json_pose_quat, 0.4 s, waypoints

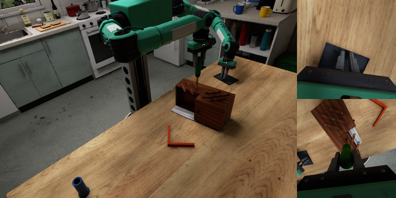R 502 -32 1083, 1 -1 -100, -20 -98 0, 34. L 438 365 797, 0 -23 -97, -100 -2 0, 12. Base. Camera 1002 -740 1544, -63 47 -61, 65 75 -10
{"right": {"position": [0.502, -0.032, 1.083], "rotation": [0.002, 0.995, -0.103, 0.006], "gripper": 0.034}, "left": {"position": [0.438, 0.365, 0.797], "rotation": [0.083, 0.708, -0.697, 0.084], "gripper": 0.012}, "base": [0.000, 0.000, 0.000]}

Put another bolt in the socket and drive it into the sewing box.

{"right": {"position": [0.502, -0.032, 1.079], "rotation": [0.001, 0.995, -0.103, 0.002], "gripper": 0.000}, "left": {"position": [0.439, 0.368, 0.784], "rotation": [0.159, 0.700, -0.676, 0.165]}}
